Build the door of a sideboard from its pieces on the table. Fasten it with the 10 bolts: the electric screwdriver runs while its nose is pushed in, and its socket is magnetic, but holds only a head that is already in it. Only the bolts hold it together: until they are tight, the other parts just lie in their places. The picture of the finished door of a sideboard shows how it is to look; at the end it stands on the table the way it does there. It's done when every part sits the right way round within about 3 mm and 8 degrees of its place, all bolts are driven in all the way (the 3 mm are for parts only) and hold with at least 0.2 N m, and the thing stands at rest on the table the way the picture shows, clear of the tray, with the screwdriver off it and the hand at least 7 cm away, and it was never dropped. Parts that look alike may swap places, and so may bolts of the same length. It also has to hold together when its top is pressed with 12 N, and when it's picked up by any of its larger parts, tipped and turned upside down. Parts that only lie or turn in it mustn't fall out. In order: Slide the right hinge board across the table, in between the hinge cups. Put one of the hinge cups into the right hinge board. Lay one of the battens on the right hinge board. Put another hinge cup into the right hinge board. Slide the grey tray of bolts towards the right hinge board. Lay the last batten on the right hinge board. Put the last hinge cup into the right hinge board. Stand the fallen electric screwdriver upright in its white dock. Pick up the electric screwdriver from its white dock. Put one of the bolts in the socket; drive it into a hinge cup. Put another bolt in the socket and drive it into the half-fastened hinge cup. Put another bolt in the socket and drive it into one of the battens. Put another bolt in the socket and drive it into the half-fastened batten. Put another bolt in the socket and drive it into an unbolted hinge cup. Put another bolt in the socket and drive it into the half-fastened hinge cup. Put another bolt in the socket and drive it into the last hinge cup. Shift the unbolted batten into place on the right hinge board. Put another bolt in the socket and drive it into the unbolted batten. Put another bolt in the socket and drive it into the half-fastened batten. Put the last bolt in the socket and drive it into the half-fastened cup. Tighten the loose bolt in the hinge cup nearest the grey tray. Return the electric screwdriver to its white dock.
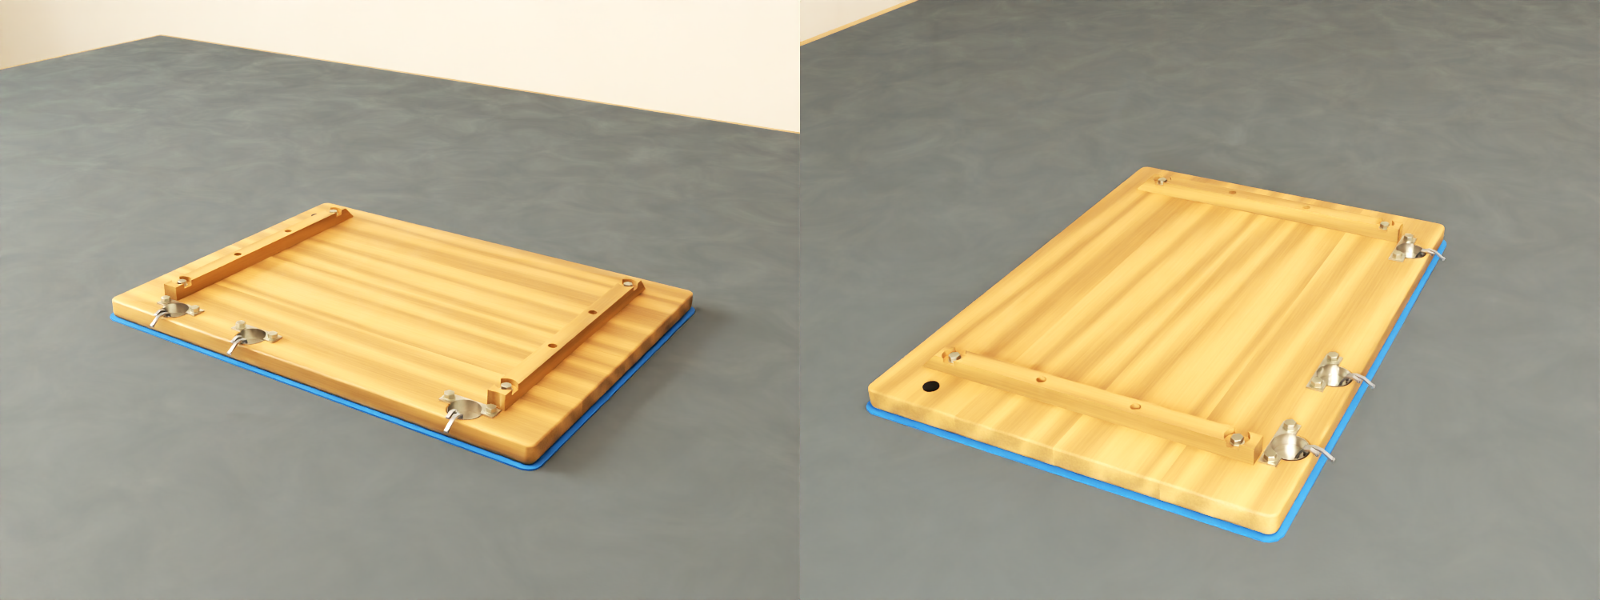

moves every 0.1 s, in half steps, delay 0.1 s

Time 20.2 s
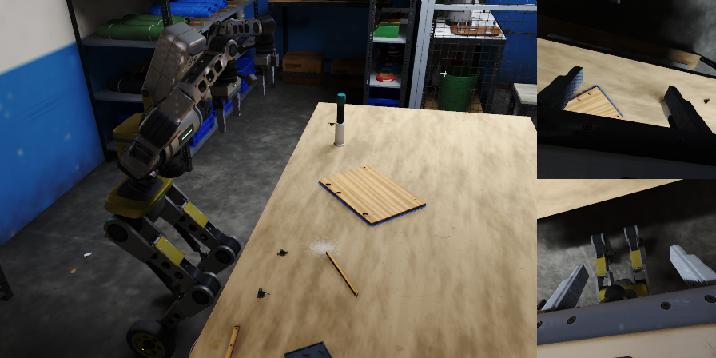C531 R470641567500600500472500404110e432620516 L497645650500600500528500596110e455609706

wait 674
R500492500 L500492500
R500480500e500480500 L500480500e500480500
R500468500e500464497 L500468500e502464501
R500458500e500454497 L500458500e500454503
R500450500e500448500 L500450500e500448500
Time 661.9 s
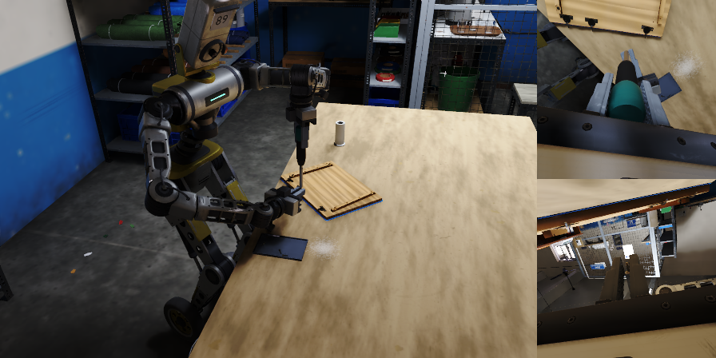C531 R523706574559514580420500559009e423674522 L523664575500600499536499407036e541633640

R497498495496500505500 L506482508e502474513
R492498488489500509500 L510482516e507466522
R484498478484500515500 L510486528e512468532
R478498467479502521500 L507494543e517474544
R472500459471502527506 L501504557e519478557
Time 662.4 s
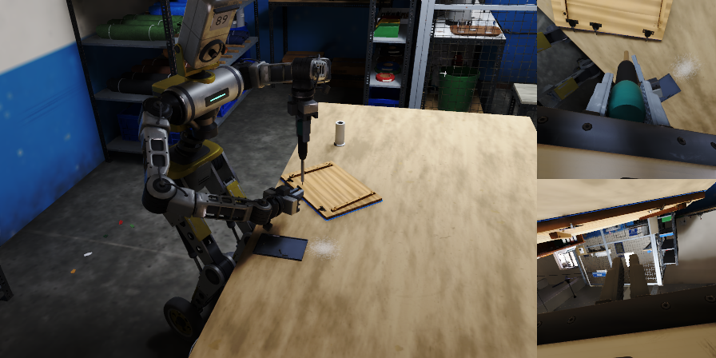C531 R522706572558523578420499559009e422669519 L525660578500600499536499407036e543627645

R467500453465500533500 L493510566e520478562
R462502446461502538500 L482514575
R459506443459504538500 L476518582503502500500
R458508442459504538506 L473522585
R458508439459504538500 L471522584e513510567
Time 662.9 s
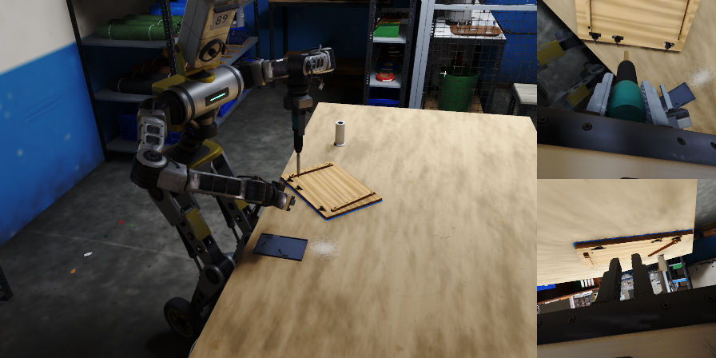C531 R512707558546563562422496562015e421645513 L522664597500600499535499406036e548625662

R458510439459506538500 L474524578502502501500
R456512440459506538500 L479526567
R458514439457506537509e522462508 L482528551
R459516440458504535500e522486506 L488528535
R463520449464504532500e523500504 L493526520
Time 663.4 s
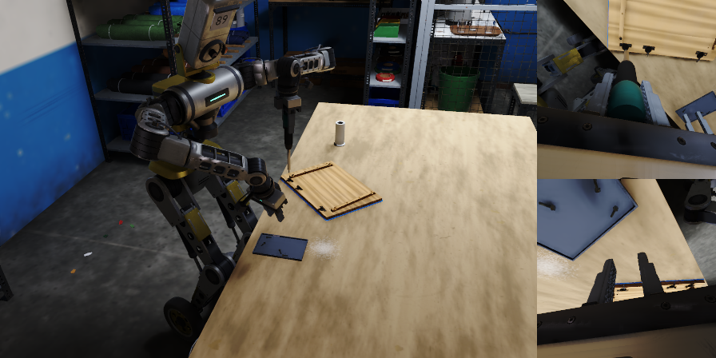C531 R501709541522594528427496569030e424628515 L515671616500600500534500406036e550629678

R470524458469504526500 L498522509
R478524467476504519500e523504504 L499514502
R484522478484502512500 L500506500
R491520489491500508500e508516499 L498502499
R497516497 L500500500
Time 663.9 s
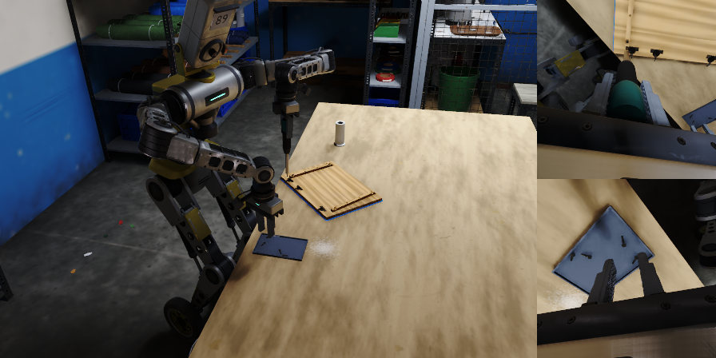C531 R494715530502600502430500572030e429628516 L514677619500600500534500406036e551632680

R499510502
hold
R500500500
hold
hold
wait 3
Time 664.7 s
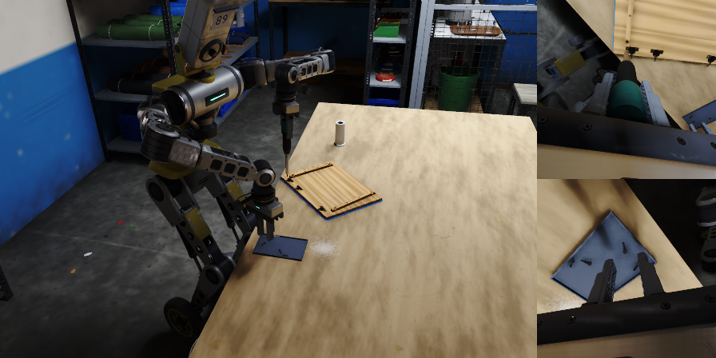C531 R493717529500600500430500572030e430630516 L514677619500600500534500406036e551632680

hold
hold
hold
hold
hold
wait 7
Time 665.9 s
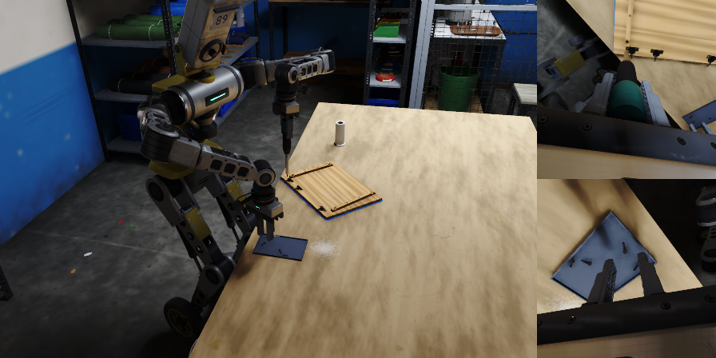C531 R493717529500600500430500572030e430630516 L514677619500600500534500406036e551632680

hold
hold
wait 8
R500502500500502500493
R500506500 L503500500
R500512500500504500490 L504502501
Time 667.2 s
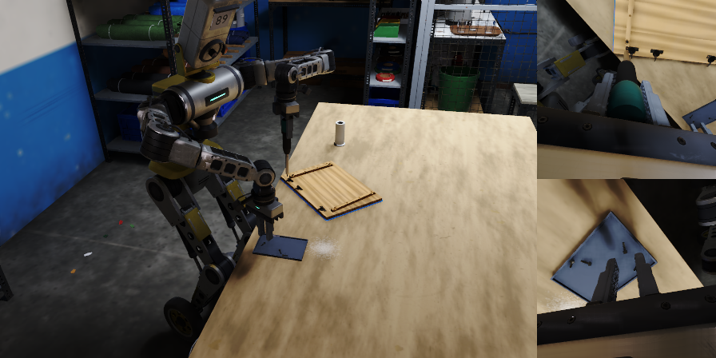C531 R493718529500600500431500572023e430630516 L514677619500600500534500406036e551632680

R500520500500504500500 L507504501
R500524500500504500500 L507504501
R501520498 L503504500
R500514500500502500500 L500504500
R500508500 L500502500
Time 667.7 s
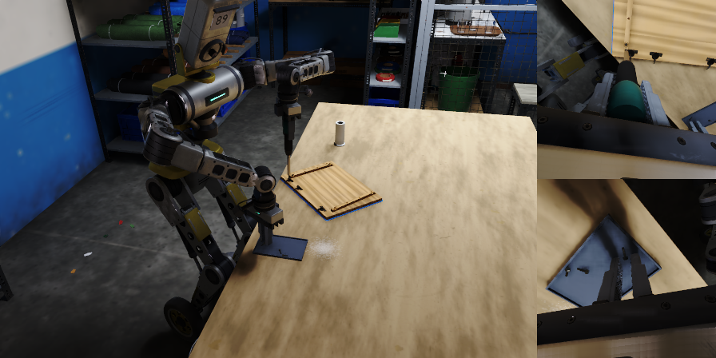C531 R494723529500600500433500574013e432633516 L515678619500600500534500406036e551633681

R500504500 L501500498
hold
hold
R500502500500500500487
hold
hold
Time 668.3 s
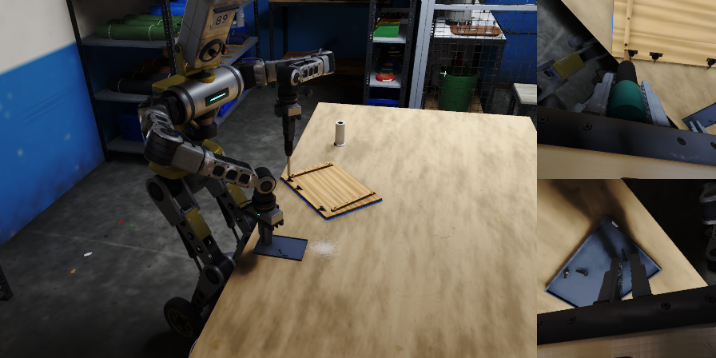C531 R494723529500600500433500574006e432633516 L515679619500600500534501406036e551633681

L502498501
hold
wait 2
L499498502
hold
L497500500
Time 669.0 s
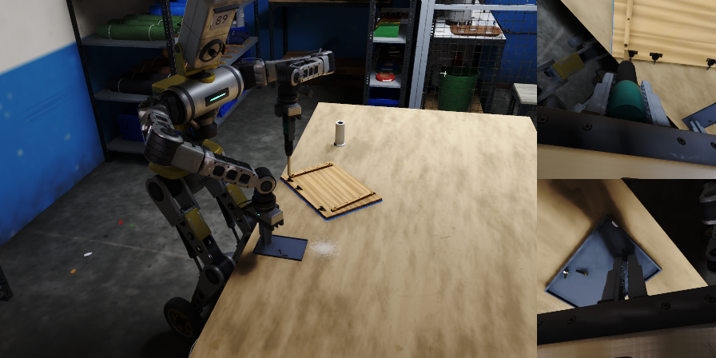C531 R494723529500600500433500574006e432633516 L515679619500600500534500406036e551633681

hold
hold
L500498497
L501500498
hold
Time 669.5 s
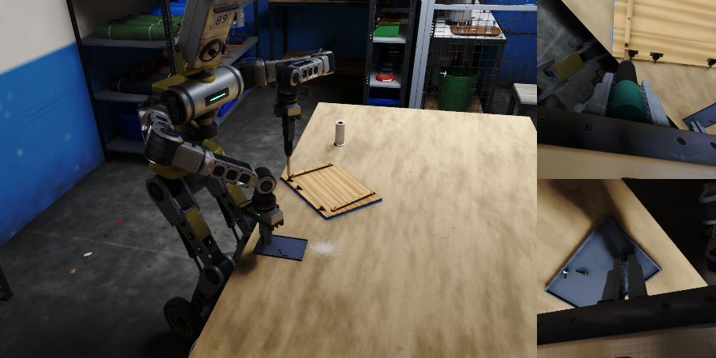C531 R494723529500600500433500574006e432633516 L515679619500600500534500406036e551633681

hold
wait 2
L498500499
hold
hold
L498498499
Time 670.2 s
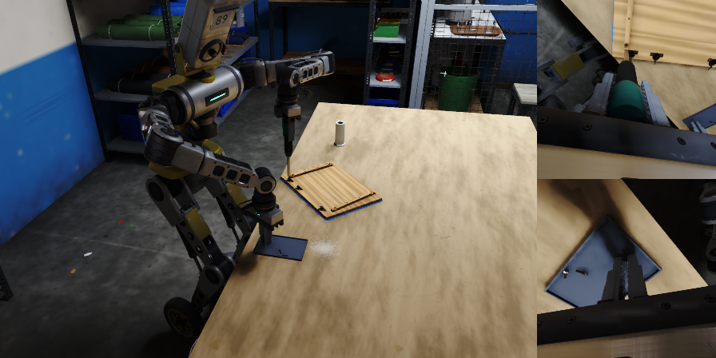C531 R494723529500600500433500574006e432633516 L515680619500600501534501406036e551633681

hold
hold
hold
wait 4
L500500500
L500506500
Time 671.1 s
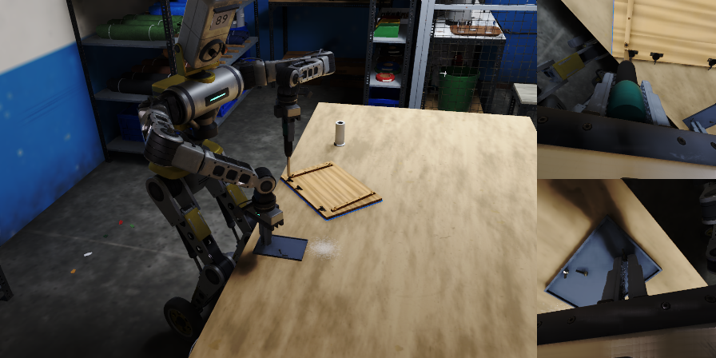C531 R494723529500600500433500574006e432633516 L515680619500600501534501406036e551633681

L500512500
L500516500
L501516498
L503514500
hold
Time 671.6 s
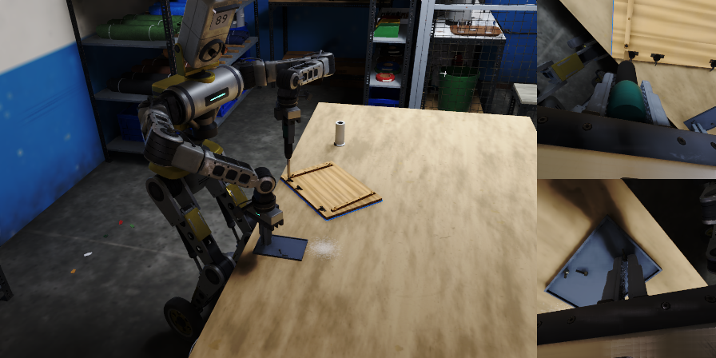C531 R494723529500600500433500574006e432633516 L515682619500600501534501406036e551635681

L503508500
hold
L500508500
hold
hold
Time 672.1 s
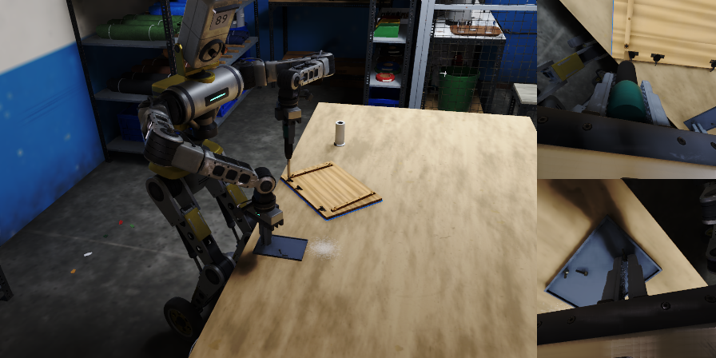C531 R494723529500600500433500574006e432633516 L515682619499600501534501406036e551635681

hold
L501508498
hold
hold
L500508500
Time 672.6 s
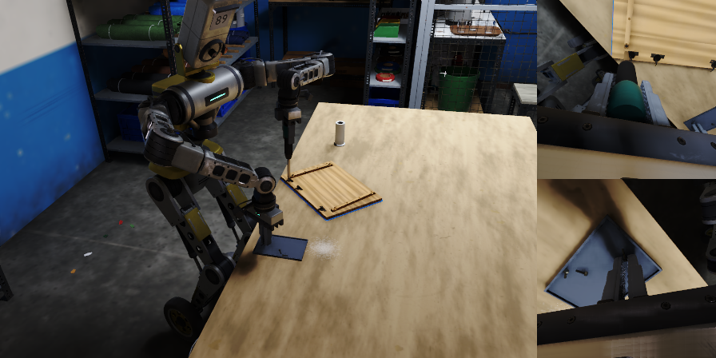C531 R494723529500600500433500574006e432633516 L515682619500600501534501406036e551635681

hold
hold
hold
hold
hold
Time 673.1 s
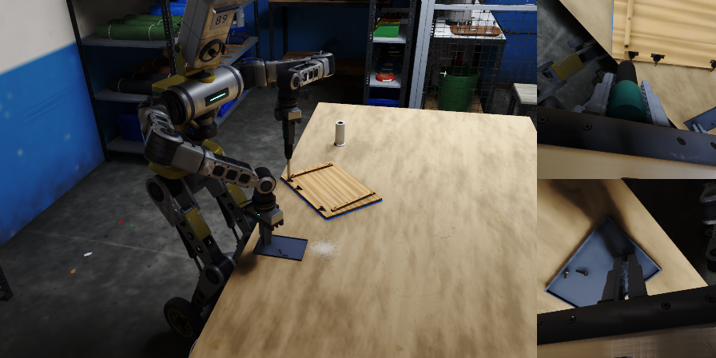C531 R494723529500600500433500574006e432633516 L515682619500600501534501406036e551635681

hold
L500508500
hold
hold
hold
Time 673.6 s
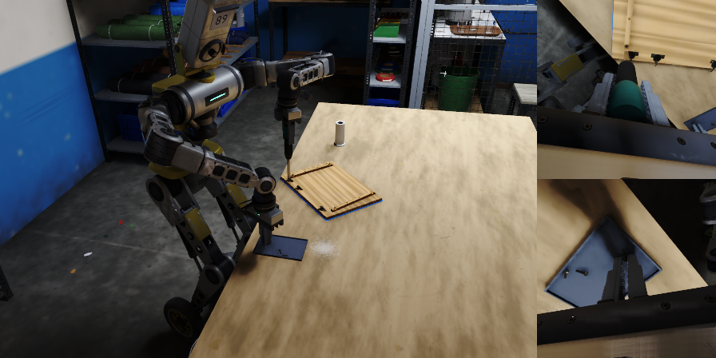C531 R494723529500600500433500574006e432633516 L515682619500600501534501406036e551635681

L500508500
hold
hold
L501508498
hold
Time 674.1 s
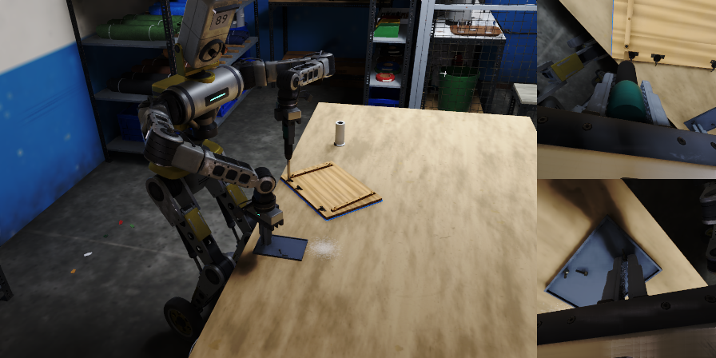C531 R494723529500600500433500574006e432633516 L515683619500600501534501406036e551635681

L500508500
hold
hold
R498498499
R500494497 L500508500
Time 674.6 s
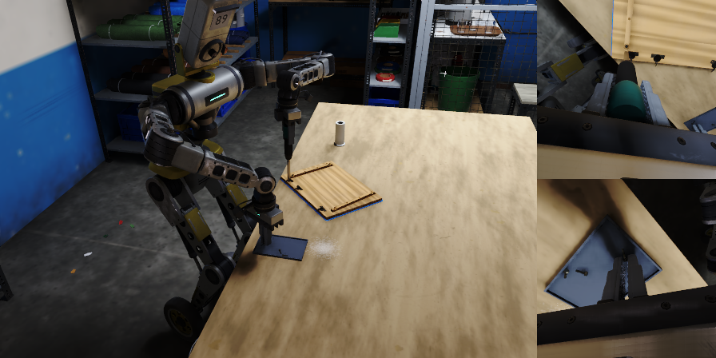C531 R494723529500600500433500574006e432633516 L515683619500600501534501406036e551635681

R505488497
R510486495
R510494495 L501508498
R505506497
R503512500 L500508500
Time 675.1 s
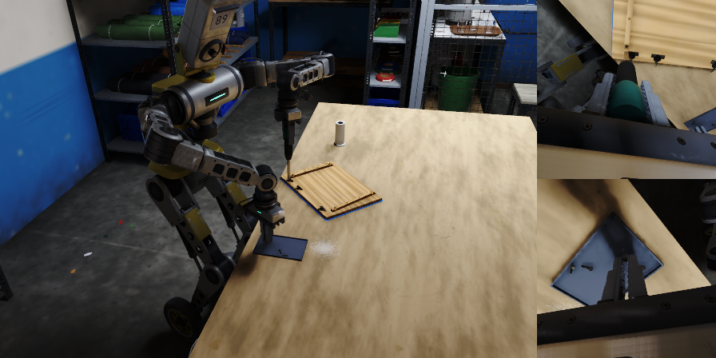C531 R495721528500600500433500574006e432632516 L515683619500600501534501406036e551635681

R503510500
R501506498
R500504500500500500515
R500502500500500500508
R500502500 L500508500
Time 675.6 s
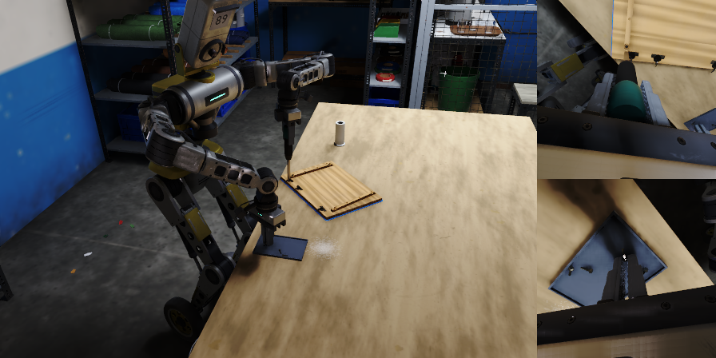C531 R495723528500600500433500574018e433633516 L515683619500600501534501406036e551635681

hold
hold
R500500500
hold
R500492500
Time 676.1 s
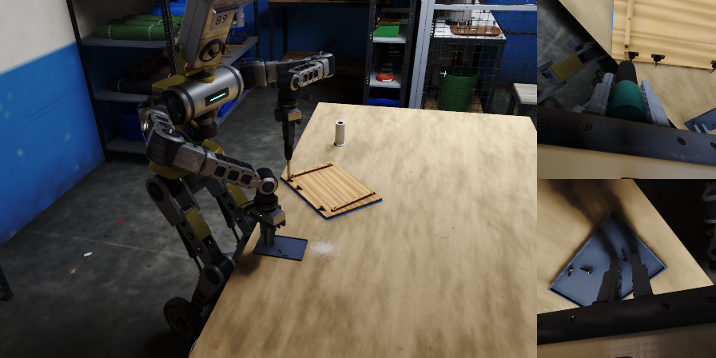C531 R495723528500600500433500574014e433634516 L515683619500600501534501406036e551635681

R500484500500500500508
R495478496
R488476489500500500508
R485482487 L501508498
R483490485
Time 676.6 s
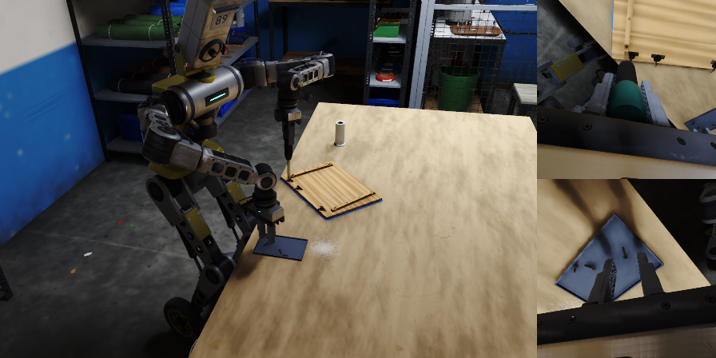C531 R494719527500600500433500574030e430631516 L515683619500600501534501406036e551636681

R489496491
hold
hold
R501500498
hold
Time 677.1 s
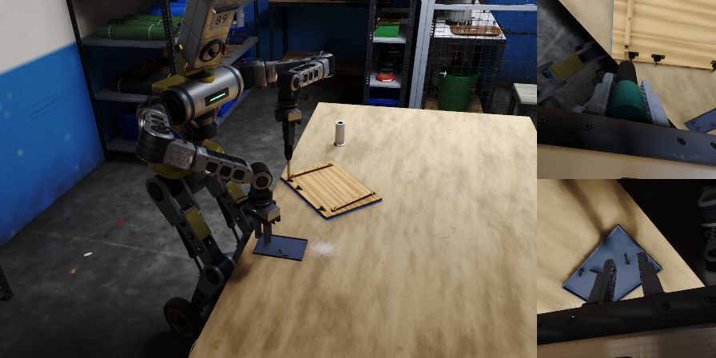C531 R492717525500600500433500574030e427631515 L515683619500600501534501406036e551636681

hold
hold
hold
hold
hold
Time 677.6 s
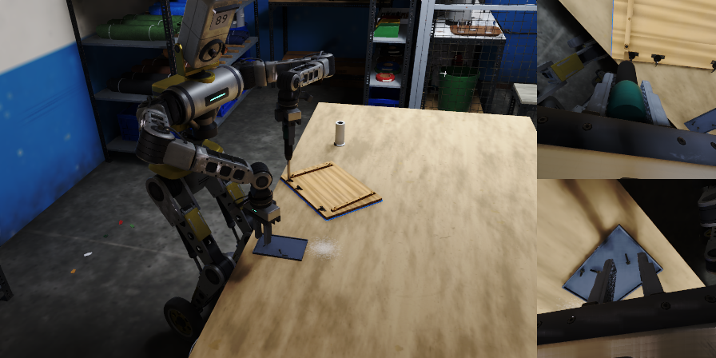C531 R492717525500600500433500574030e427631515 L515683619500600501534501406036e551636681

hold
hold
hold
hold
hold
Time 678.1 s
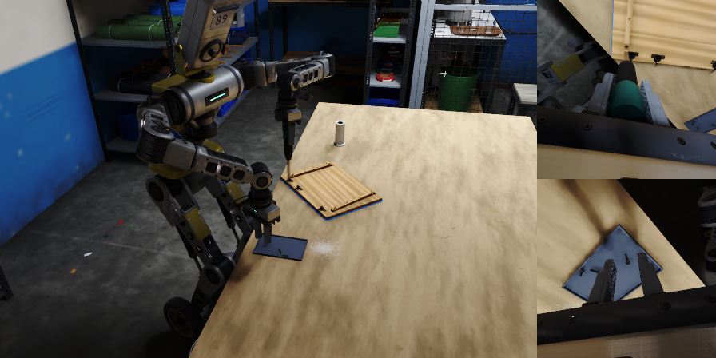C531 R492717525500600500433500574030e427631515 L515683619500600501534501406036e551636681

R500502500500498500492
R500506500
R500510500502498501488
R500516497
R501522498500498500500
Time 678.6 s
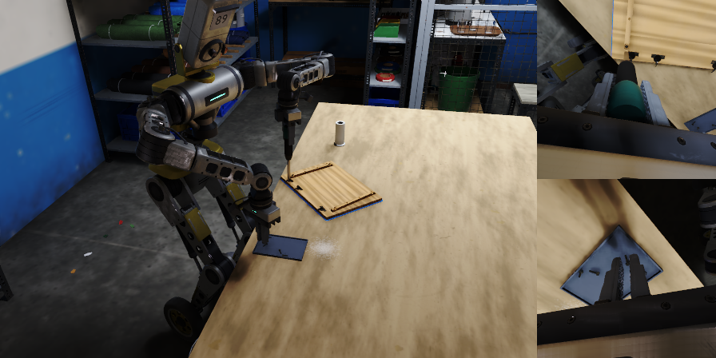C531 R491718525500600500432500574010e428631515 L515683619500600501534501406036e551636681

R501522498
R500520500500498500500
R500512500
R500506500
hold
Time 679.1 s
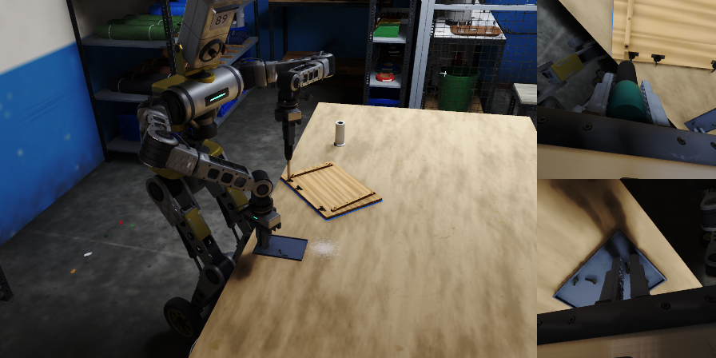C531 R491723525500600500431500573010e429634515 L515683619500600501534501406036e551636681

R500502500500500500490
hold
hold
hold
hold
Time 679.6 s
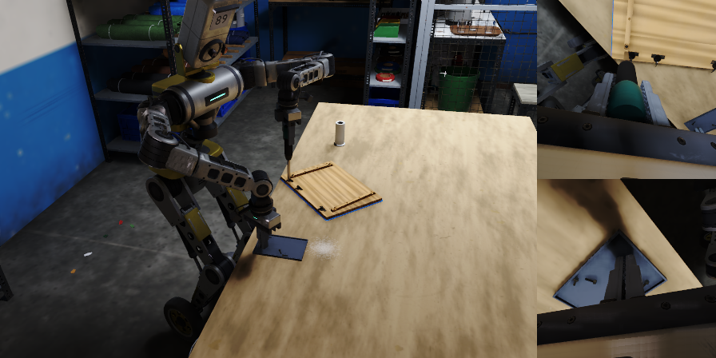C531 R492723525500600500431500572002e429634515 L515683619500600501534501406036e551636681

hold
hold
hold
hold
hold
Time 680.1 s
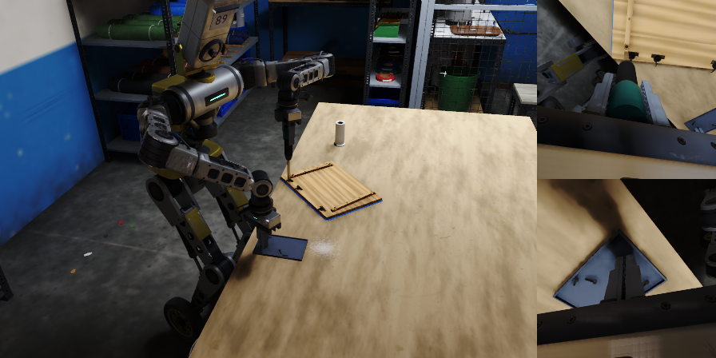C531 R492723525500600500431500572002e429634515 L515683619500600501534501406036e551636681

hold
hold
hold
hold
hold
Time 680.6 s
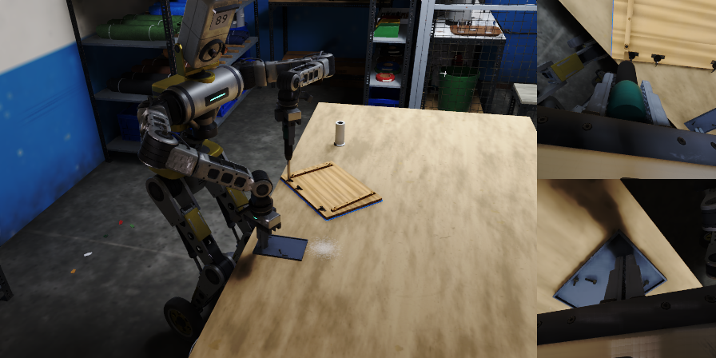C531 R491723525500600500431500572002e429634515 L515683619500600501534501406036e551636681

hold
hold
hold
hold
R501498498
